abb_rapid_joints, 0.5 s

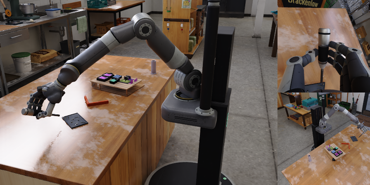R joints -46 36 -16 91 6 13 46, 719 421 127, 62 30 -73, 77 -44 47, 27, tips 0 -28 176, 30 23 177, 0 23 178, -30 23 177. Torso joints 608. Base. Camera -207 1396 751, 34 -86 -39, -93 -36 -2
MoveAbsJ [-46.5,35.8,-16.2,91.3,6.3,13.2,46.1], vmax, fine, tool0;
g_MoveTo 27.4;
Set_thumb [0.0,-27.7,175.7];
Set_index [30.3,23.3,177.4];
Set_middle [0.0,23.1,177.6];
Set_ring [-30.3,23.0,177.4];
Set_torso [608.4];
Set_base [0.0,0.0,0.0];

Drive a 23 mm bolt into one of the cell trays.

MoveAbsJ [-68.2,46.7,-44.7,85.6,5.4,25.0,71.1], vmax, fine, tool0;
g_MoveTo 12.5;
Set_thumb [0.0,-0.8,164.7];
Set_index [30.3,11.2,173.4];
Set_middle [0.0,9.2,172.7];
Set_ring [-30.3,8.2,171.5];
Set_base [0.1,0.0,0.0];
